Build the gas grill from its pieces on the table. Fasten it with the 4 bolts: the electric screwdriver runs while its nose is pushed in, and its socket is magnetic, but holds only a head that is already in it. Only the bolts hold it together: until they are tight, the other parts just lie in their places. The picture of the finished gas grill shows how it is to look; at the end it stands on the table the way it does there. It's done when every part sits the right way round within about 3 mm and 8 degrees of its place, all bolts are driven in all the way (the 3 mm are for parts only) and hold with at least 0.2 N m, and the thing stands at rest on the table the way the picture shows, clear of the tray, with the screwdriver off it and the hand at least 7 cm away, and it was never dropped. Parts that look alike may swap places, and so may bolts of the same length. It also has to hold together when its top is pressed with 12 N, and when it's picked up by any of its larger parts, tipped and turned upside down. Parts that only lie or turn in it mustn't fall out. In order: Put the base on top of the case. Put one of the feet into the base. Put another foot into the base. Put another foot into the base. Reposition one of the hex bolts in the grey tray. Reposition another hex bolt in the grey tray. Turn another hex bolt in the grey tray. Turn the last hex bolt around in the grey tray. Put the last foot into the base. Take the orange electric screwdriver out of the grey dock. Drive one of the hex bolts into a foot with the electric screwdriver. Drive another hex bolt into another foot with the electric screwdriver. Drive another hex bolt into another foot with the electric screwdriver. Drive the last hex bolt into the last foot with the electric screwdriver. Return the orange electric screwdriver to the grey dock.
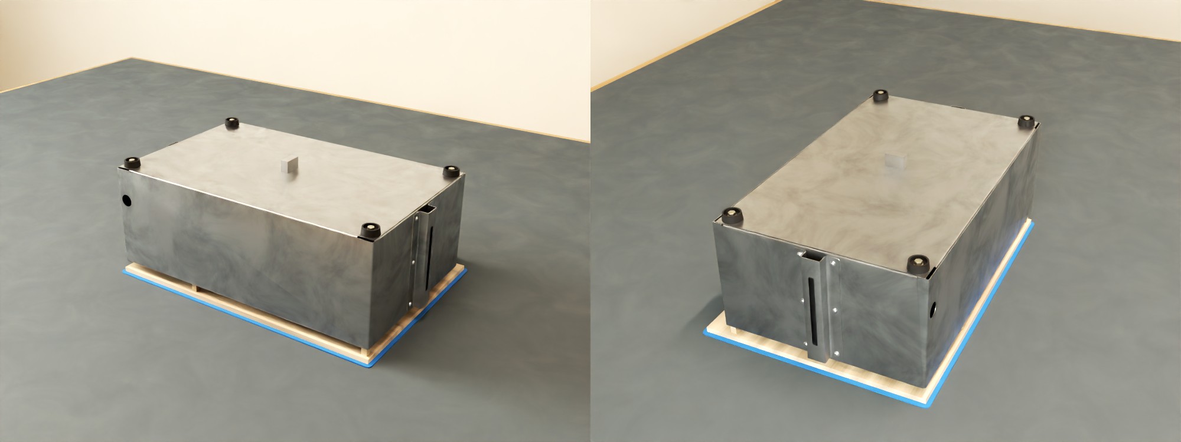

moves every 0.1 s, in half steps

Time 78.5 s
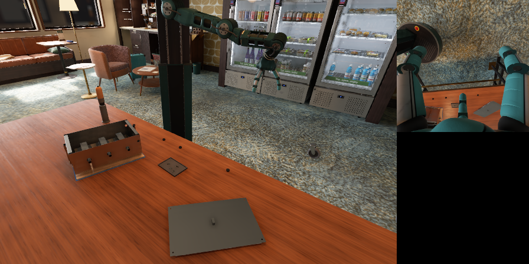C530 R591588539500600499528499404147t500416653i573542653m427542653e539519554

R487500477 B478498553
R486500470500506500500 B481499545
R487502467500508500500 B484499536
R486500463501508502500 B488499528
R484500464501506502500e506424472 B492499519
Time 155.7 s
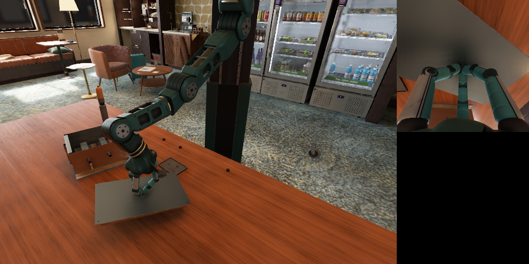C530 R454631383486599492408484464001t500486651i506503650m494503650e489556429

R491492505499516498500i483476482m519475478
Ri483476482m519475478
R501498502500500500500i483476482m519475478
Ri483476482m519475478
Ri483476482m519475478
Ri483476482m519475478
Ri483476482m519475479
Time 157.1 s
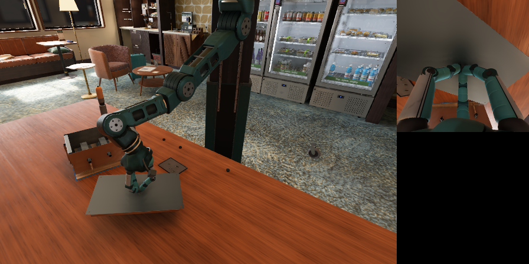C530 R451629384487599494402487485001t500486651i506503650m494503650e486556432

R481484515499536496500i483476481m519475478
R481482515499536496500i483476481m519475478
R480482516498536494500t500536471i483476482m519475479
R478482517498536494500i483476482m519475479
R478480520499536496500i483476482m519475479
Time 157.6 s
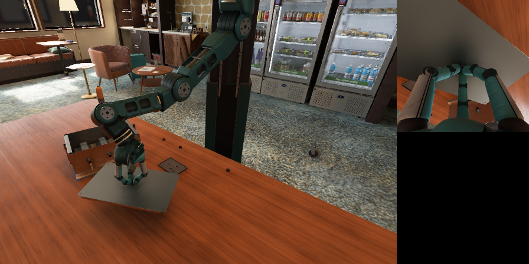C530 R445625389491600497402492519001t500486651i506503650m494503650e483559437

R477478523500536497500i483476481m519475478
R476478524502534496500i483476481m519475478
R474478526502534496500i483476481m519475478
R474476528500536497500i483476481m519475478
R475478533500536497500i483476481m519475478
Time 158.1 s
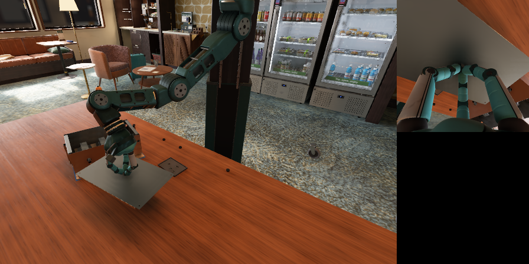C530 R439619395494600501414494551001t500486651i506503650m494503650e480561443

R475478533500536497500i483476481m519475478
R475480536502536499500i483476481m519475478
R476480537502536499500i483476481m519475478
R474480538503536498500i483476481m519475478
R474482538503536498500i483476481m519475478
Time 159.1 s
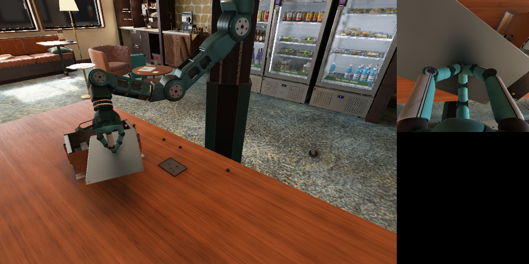C530 R424610416500600508467493594001t500486651i506503650m494503650e476566456

R474488541501536502500i483476481m519475478
R475490540503536500500i483476481m519475478
R475490540501536502500i483476481m519475478
R474490541501536502500i483476481m519475478
R474490541501536502500i483476481m519475478
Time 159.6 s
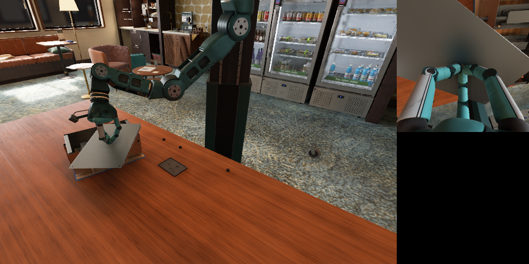C530 R417608428502600509502491600001t500486651i506503650m494503650e475567462

R472490542500536503500i483476481m519475478
R474494541500536503500i483476481m519475478
R474496541500536503500i483476481m519475478
R474496541500534503500i483476481m519475478
R474496544501536504500i483476481m519475478
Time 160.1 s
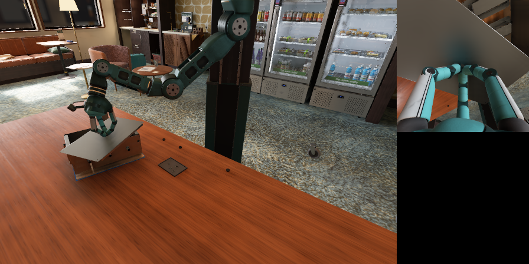C530 R409606439503600507536492593001t500486651i506503650m494503650e474568468

R471496544501536504500i483476481m519475478
R471498544498536504500i483476481m519475478
R469500545498536507500i483476481m519475478
R469504545499536506500i483476481m519475478
R468506546499534506500i483476481m519475478
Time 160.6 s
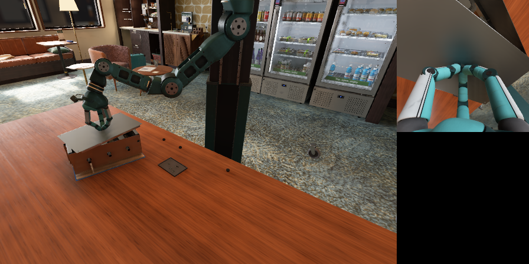C530 R400607451502600506566495575001t500486651i506503650m494503650e473568473

R467508549499534508500i483476481m519475478
R474516544499530508500i483476481m519475478
R481524533499524506500i483476481m519475478
R488524520500514503500i483476481m519475478
R496520508500504503500i483476481m519475478
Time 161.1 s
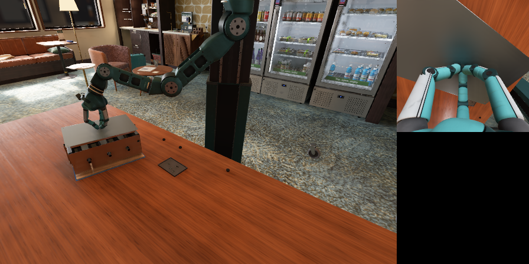C530 R393613461498600504583499556001t500486651i506503650m494503650e473569477

R500512500i483476481m519475478
Ri483476481m519475478
R502498499i483476481m519475478
Ri483476481m519475478
Ri483476481m519475478
Ri483476481m519475478
Ri483476481m519475478
Ri483476481m519475478
Ri483476481m519475478
Ri483476481m519475478
Ri483476481m519475478
Ri483476481m519475478
Ri483476481m519475478
Ri483476481m519475478
Ri483476481m519475478
Ri483476481m519475478
Ri483476481m519475478
Ri483476481m519475478
Ri483476481m519475478
Ri483476481m519475478
Ri483476481m519475478
Ri483476481m519475478
Ri483476481m519475478
Ri483476481m519475478
Ri483476481m519475478
Ri483476481m519475478
Ri483476481m519475478
Ri483476481m519475478
Ri483476481m519475478
Ri483476481m519475478
Ri483476481m519475478
Ri483476481m519475478
Ri483476481m519475478
Ri483476481m519475478
Ri483476481m519475478
Ri483476481m519475478
Ri483476481m519475478
Ri483476481m519475478
Ri483476481m519475478
Ri483476481m519475478
Ri483476481m519475478
Ri483476481m519475478
Ri483476481m519475478
Ri483476481m519475478
Ri483476481m519475478
Ri483476481m519475478
Ri483476481m519475478
Ri483476481m519475478
Ri483476481m519475478
Ri483476481m519475478
Ri483476481m519475478
Ri483476481m519475478
Ri483476481m519475478
Ri483476481m519475478
Ri483476481m519475478
Ri483476481m519475478
Ri483476481m519475478
Ri483476481m519475478
Ri483476481m519475478
Ri483476481m519475478
Ri483476481m519475478
Ri483476481m519475478
Ri483476481m519475478
Ri483476481m519475478
Ri483476481m519475478
Ri483476481m519475478
Ri483476481m519475478
Ri483476481m519475478
Ri483476481m519475478
Ri483476481m519475478
Ri483476481m519475478
Ri483476481m519475478
Ri483476481m519475478
Ri483476481m519475478
Ri483476481m519475478
Ri483476481m519475478
Ri483476481m519475478
Ri483476481m519475478
Ri483476481m519475478
Ri483476481m519475478
Ri483476481m519475478
Ri483476481m519475478
Ri483476481m519475478
Ri483476481m519475478
Ri483476481m519475478
Ri483476481m519475478
Ri483476481m519475478
Ri483476481m519475478
Ri483476481m519475478
Ri483476481m519475478
Ri483476481m519475478
Ri483476481m519475478
Ri483476481m519475478
Ri483476481m519475478
Ri483476481m519475478
Ri483476481m519475478
Ri483476481m519475478
Ri483476481m519475478
Ri483476481m519475478
Ri483476481m519475478
Ri483476481m519475478
Ri483476481m519475478
Ri483476481m519475478
Ri483476481m519475478
Ri483476481m519475478
Ri483476481m519475478
Ri483476481m519475478
Ri483476481m519475478
Ri483476481m519475478
Ri483476481m519475478
Ri483476481m519475478
Ri483476481m519475478
Ri483476481m519475478
Ri483476481m519475478
Ri483476481m519475478
Ri483476481m519475478
Ri483476481m519475478
Ri483476481m519475478
Ri483476481m519475478
Ri483476481m519475478
Ri483476481m519475478
Ri483476481m519475478
Ri483476481m519475478
Ri483476481m519475478
Ri483476481m519475478
Ri483476481m519475478
Ri483476481m519475478
Ri483476481m519475478
Ri483476481m519475478
Ri483476481m519475478
Ri483476481m519475478
Ri483476481m519475478
Ri483476481m519475478
Ri483476481m519475478
Ri483476481m519475478
Ri483476481m519475478
Ri483476481m519475478
Ri483476481m519475478
Ri483476481m519475478
Ri483476481m519475478
Ri483476481m519475478
Ri483476481m519475478
Ri483476481m519475478
Ri483476481m519475478
Ri483476481m519475478
Ri483476481m519475478
Ri483476481m519475478
Ri483476481m519475478
Ri483476481m519475478
Ri483476481m519475478
Ri483476481m519475478
Ri483476481m519475478
Ri483476481m519475478
Ri483476481m519475478
Ri483476481m519475478
Ri483476481m519475478
Ri483476481m519475478
Ri483476481m519475478
Ri483476481m519475478
Ri483476481m519475478
Ri483476481m519475478
Ri483476481m519475478
Ri483476481m519475478
Ri483476481m519475478
Ri483476481m519475478
Ri483476481m519475478
Ri483476481m519475478
Ri483476481m519475478
Ri483476481m519475478
Ri483476481m519475478
Ri483476481m519475478
Ri483476481m519475478
Ri483476481m519475478
Ri483476481m519475478
Ri483476481m519475478
Ri483476481m519475478
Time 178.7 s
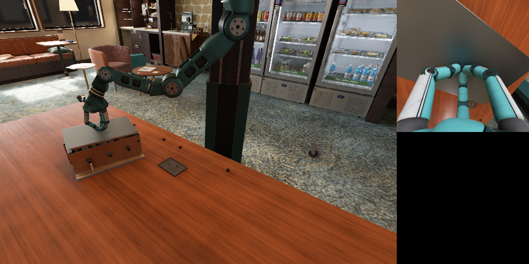C530 R393615461497600505582500557001t500486651i506503650m494503650e474570477

R502498499502500499500i483476481m519475478
R502504499503500498500i483476481m519475478
R502508499505500496500i483476481m519475478
R500512500i483476481m519475478
R502512499i483476481m519475478
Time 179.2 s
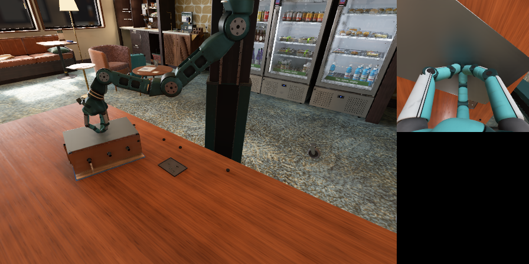C530 R393617461500600507582496556001t500486651i506503650m494503650e473569476

R506506498i483476481m519475478
R505502496i483476481m519475478
R502502499497500500500i483476481m519475478
R502504499495500497500i483476481m519475478
R500502500495500497500i483476480m519475478
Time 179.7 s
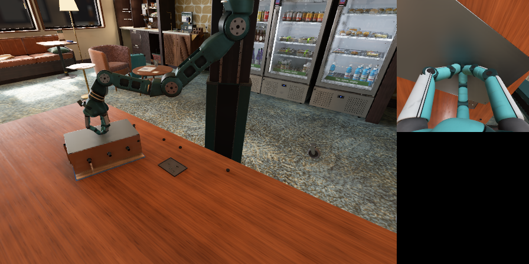C530 R394619461501600505582496556001t500486651i506503650m494503650e473569476

R500502500495500497500i483476480m519475478
R501502502i483476481m519475478
R501500502i483476481m519475478
Ri483476481m519475478
Ri483476481m519475478
Ri483476481m519475478
Ri483476481m519475478
Ri483476481m519475478
Ri483476481m519475478
Ri483476481m519475478
Ri483476481m519475478
Ri483476481m519475478
Ri483476481m519475478
Ri483476481m519475478
Ri483476481m519475478
Ri483476481m519475478
Ri483476481m519475478
Ri483476481m519475478
Ri483476481m519475478
Ri483476481m519475478
Ri483476481m519475478
Ri483476481m519475478
Ri483476481m519475478
Ri483476481m519475478
Ri483476481m519475478
Ri483476481m519475478
Ri483476481m519475478
Ri483476481m519475478
Ri483476481m519475478
Ri483476481m519475478
Ri483476481m519475478
Ri483476481m519475478
Ri483476481m519475478
Ri483476481m519475478
Ri483476481m519475478
Ri483476481m519475478
Ri483476481m519475478
Ri483476481m519475478
Ri483476481m519475478
Ri483476481m519475478
Ri483476481m519475478
Ri483476481m519475478
Ri483476481m519475478
Ri483476481m519475478
Ri483476481m519475478
Ri483476481m519475478
Ri483476481m519475478
Ri483476481m519475478
Ri483476481m519475478
Ri483476481m519475478
Ri483476481m519475478
Ri483476481m519475478
Ri483476481m519475478
Ri483476481m519475478
Ri483476481m519475478
Ri483476481m519475478
Ri483476481m519475478
Ri483476481m519475478
Ri483476481m519475478
Ri483476481m519475478
Ri483476481m519475478
Ri483476481m519475478
Ri483476481m519475478
Ri483476481m519475478
Ri483476481m519475478
Ri483476481m519475478
Ri483476481m519475478
Ri483476481m519475478
Ri483476481m519475478
Ri483476481m519475478
Ri483476481m519475478
Ri483476481m519475478
Ri483476481m519475478
Ri483476481m519475478
Ri483476481m519475478
Ri483476481m519475478
Ri483476481m519475478
Ri483476481m519475478
Ri483476481m519475478
Ri483476481m519475478
Ri483476481m519475478
Ri483476481m519475478
Ri483476481m519475478
Ri483476481m519475478
Ri483476481m519475478
Ri483476481m519475478
Ri483476481m519475478
Ri483476481m519475478
Ri483476481m519475478
Ri483476481m519475478
Ri483476481m519475478
Ri483476481m519475478
Ri483476481m519475478
Ri483476481m519475478
Ri483476481m519475478
Ri483476481m519475478
Ri483476481m519475478
Ri483476481m519475478
Ri483476481m519475478
Ri483476481m519475478
Ri483476481m519475478
Ri483476481m519475478
Ri483476481m519475478
Ri483476481m519475478
Ri483476481m519475478
Ri483476481m519475478
Ri483476481m519475478
Ri483476481m519475478
Ri483476481m519475478
Ri483476481m519475478
Ri483476481m519475478
Ri483476481m519475478
Ri483476481m519475478
Ri483476481m519475478
Ri483476481m519475478
Ri483476481m519475478
Ri483476481m519475478
Ri483476481m519475478
Ri483476481m519475478
Ri483476481m519475478
Ri483476481m519475478
Ri483476481m519475478
Ri483476481m519475478
Ri483476481m519475478
Ri483476481m519475478
Ri483476481m519475478
Ri483476481m519475478
Ri483476481m519475478
Ri483476481m519475478
Ri483476481m519475478
Ri483476481m519475478
Ri483476481m519475478
Ri483476481m519475478
Ri483476481m519475478
Ri483476481m519475478
Ri483476481m519475478
Ri483476481m519475478
Ri483476481m519475478
Ri483476481m519475478
Ri483476481m519475478
Ri483476481m519475478
Ri483476481m519475478
Ri483476481m519475478
Ri483476481m519475478
Ri483476481m519475478
Ri483476481m519475478
Ri483476481m519475478
Ri483476481m519475478
Ri483476481m519475478
Ri483476481m519475478
Ri483476481m519475478
Ri483476481m519475478
Ri483476481m519475478
Ri483476481m519475478
Ri483476481m519475478
Ri483476481m519475478
Ri483476481m519475478
Ri483476481m519475478
Ri483476481m519475478
Ri483476481m519475478
Ri483476481m519475478
Ri483476481m519475478
Ri483476481m519475478
Ri483476481m519475478
Ri483476481m519475478
Ri483476481m519475478
Ri483476481m519475478
Ri483476481m519475478
Ri483476481m519475478
Ri483476481m519475478
Ri483476481m519475478
Ri483476481m519475478
Ri483476481m519475478
Ri483476481m519475478
Ri483476481m519475478
Ri483476481m519475478
Ri483476481m519475478
Ri483476481m519475478
Ri483476481m519475478
Ri483476481m519475478
R500500500t500533475i482480482m520479479
Rt500517491i492492494m510491493
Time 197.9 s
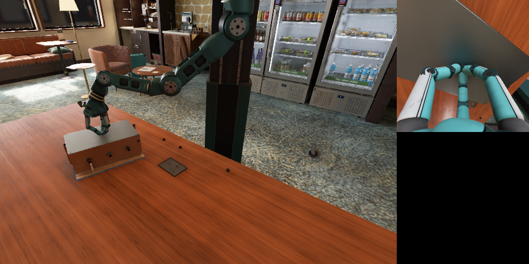C530 R394620461502600503582497557001t500486651i506503650m494503650e472568477

Rt500499500i500500501m500500501
Rt500499500i501501500m499501500
R500500500t500501500i499500500m500500499
R500500500t500500499i502501500m498501500
R500496500i501501500m499501500
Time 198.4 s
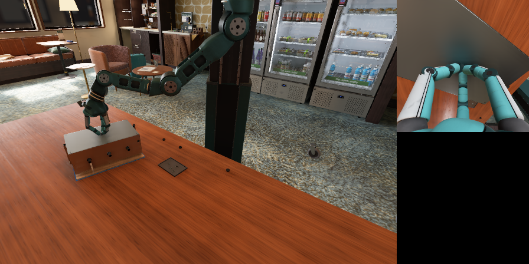C530 R394619461502600503582497557004t500484651i507504650m493504650e472568477

R502492499t500496500i504503500m496502500
R502488499t500498500i501501500m499501500
R500486500t500496500i503502500m497502500
R500480500t500498500i506503501m494504501
R500474500t500499501i507504502m493504502
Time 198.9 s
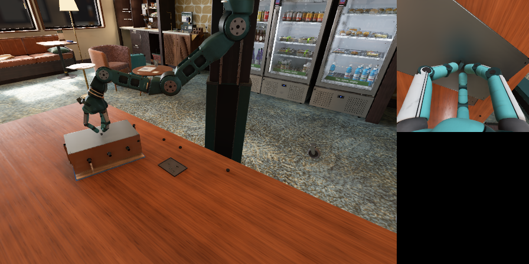C530 R394615461502600503582497557015t500480651i512507650m488507650e472568477

R500470500m493504502
R500470500t500500501i504502501
R500474500t500500501i502501501
R500484500
hold
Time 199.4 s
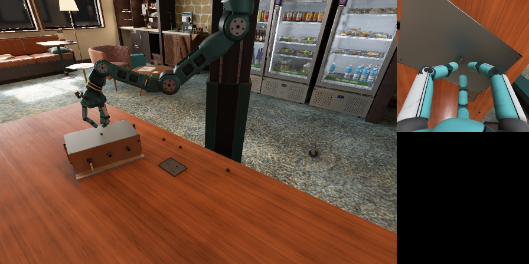C530 R394609461502600503582497557023t500480652i517510652m483510652e471566477

Ri501500500
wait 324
Rt500496502i504502502m496502502
Rt500479505i518510505m482511505
Rt500456505i538522505m462522505
Rt500444499i548528499m452528499
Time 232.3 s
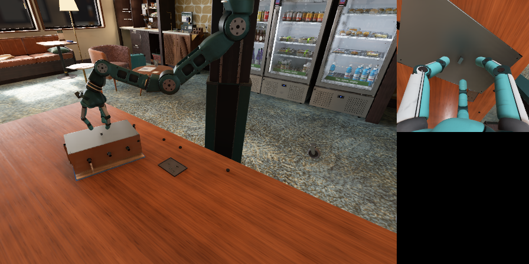C530 R394609461502600503582497557079t500450659i541524659m459524658e471566477

Ri540523495m460523495
Rt500474494m476514494
hold
hold
hold
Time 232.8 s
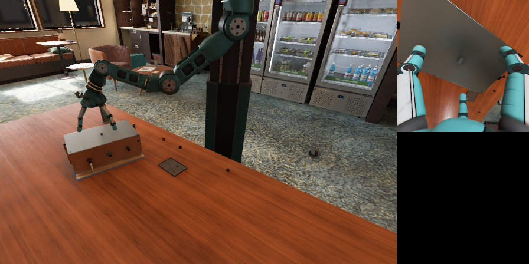C530 R394609461502600503582497557147t500414653i572542653m427542653e471566477

Rt500501500
hold
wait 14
Rt500502500i499499500m501499500
R509500505t500503500i497498501m504498501
R520502512500502500500t500510503i487492504m513492504
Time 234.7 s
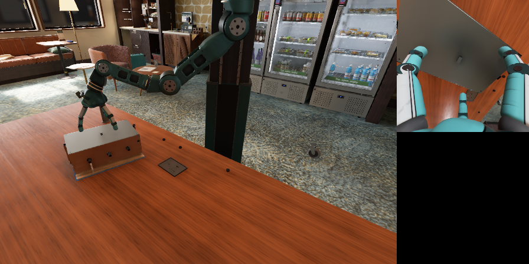C530 R395609462502600503582497556146t500418653i571541653m429541653e472567477

R537504524498504501500t500522504i472484505m528484505
R553508535498504501500t500531504i460477503m540477503
R560510540498504501500t500531501i460477498m540477498
R562508540497506500500t500526497i467481492m533481492
R565508543497506500500t500524492i474485484m526485484
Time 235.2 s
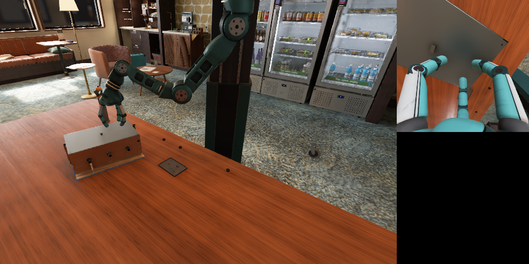C530 R410611472500600501585499553042t500459655i521512653m479512653e484579482

R568506543498506501500t500525488i480489484m520489484
R569506542498506501500t500522489i487492488m513492488
R569508542498506501500t500494498i511507494m489507494
R568512541498506501500t500492493i519511496m481511496
R565516537500506500500t500494492i513508497m487508497
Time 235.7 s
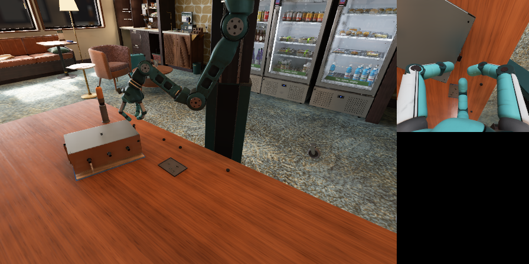C530 R429614483498600499588502548032t500471644i519511637m481511637e500589487

R560522534500506500500t500500491i509505499m491505499
R555530530t500495498i497498500m503498500
R551540529500504497500t500499499i495497500
R547548527500506497500t500506499i495497500
R548560525500506497500t500510498i496497499m504497499
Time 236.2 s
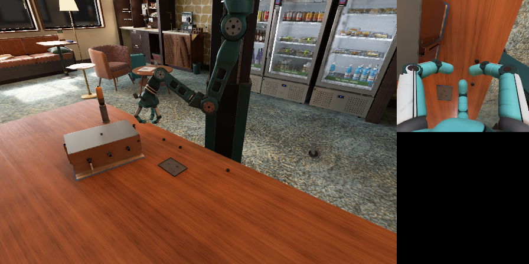C530 R443624492498600499590502543029t500474637i518510637m481511637e517595488

R550572524500508497500t500507499
R551580523502508499500t500504500
R551582519503506498500t500503500m501499500
R538572513502506499500t500500499i498499499m501499499
R522558508t500503498i494496497m506496497
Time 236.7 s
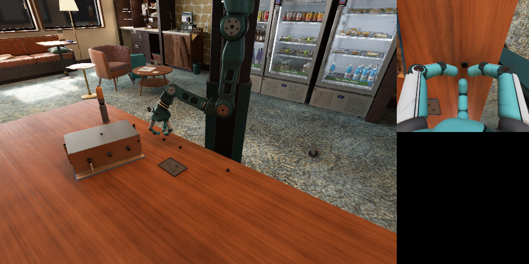C530 R456645497500600499593500537021t500480636i516509636m484509636e533598485

R510544503t500506496i490494494m510494494
R503530500502500499500t500507496i491495494m510494494
R500516500t500500502i504503503m496502503
R500506500
hold
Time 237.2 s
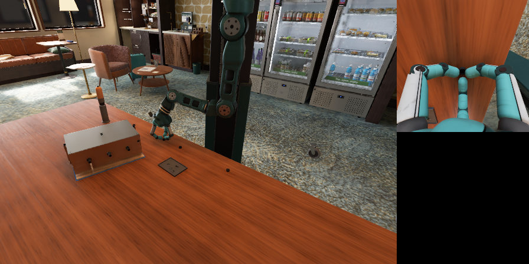C530 R456651497501600500593499537015t500483636i514508636m487508636e535598485

hold
hold
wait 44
R499502498
R499506498
R500510500
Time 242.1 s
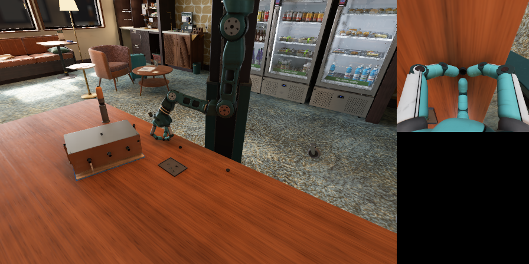C530 R456651497501600500593499537019t500482636i515509637m485509637e535598485

R500510500
R500510500
R500510500
R500508500
R500508500
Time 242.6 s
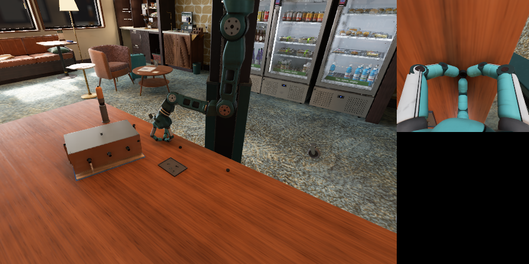C530 R456653497501600500593500537018t500482636i515509636m485509636e535598485

hold
R500506500500500500500t500504500i497498500m503498500
Rt500505498i494497497m506497497
Rt500512493i485491489m515491489
R502506499t500516489i480488482m520488482
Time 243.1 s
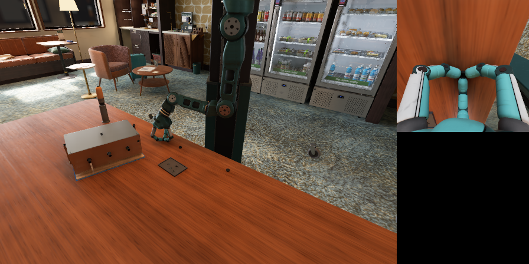C530 R456654497500600500593500537011t500486635i512507635m488507635e536598485

Rt500511493i485491488m515491488
Rt500510493i486492489m514492489
Rt500509494i486492490m514492490
Ri487493490m513493490
Rt500508495i488493491m512493491
hold
Ri489494492m511493492
Rt500507495
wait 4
Rt500507496
R502502499
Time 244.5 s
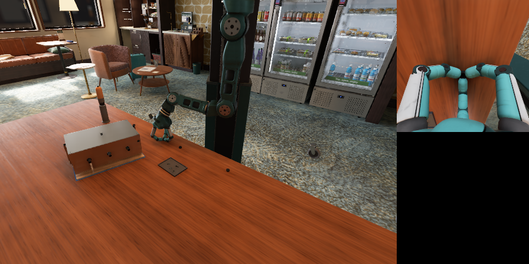C530 R456654497500600500593500537011t500487635i512507635m488507635e536598485

R502500499
R502498499i490494493m510494493
R500494500
R500492500t500506496
R500490500i491495493m509495493
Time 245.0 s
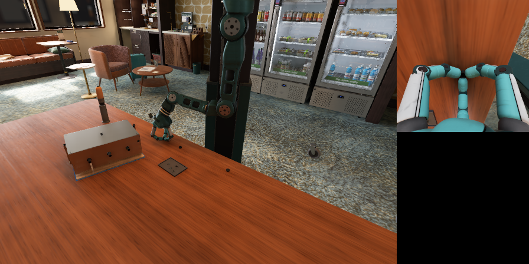C530 R456652497500600500593500537011t500487635i512507635m488507635e536598485

R500486500t500505496
R500480500i491495494m509495494
R491466502i492496494
R480452503
R463442504498502501500
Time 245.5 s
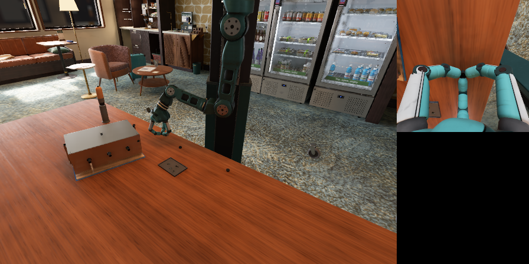C530 R453643497500600500593500537011t500487635i512507635m488507635e533598486

R445438505
R437434507498502501500t500505497
R435434505m508496494
R435434505500502500500
R434436504501502502500
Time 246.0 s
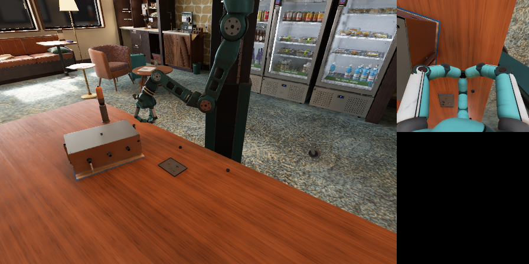C530 R435625499499600499594501535011t500487635i512507635m488507635e514594490

R429442500500502503500
R422452495498502501500
R417462492500502500500
R416472490502502499500m508496494
R433490489502502499500
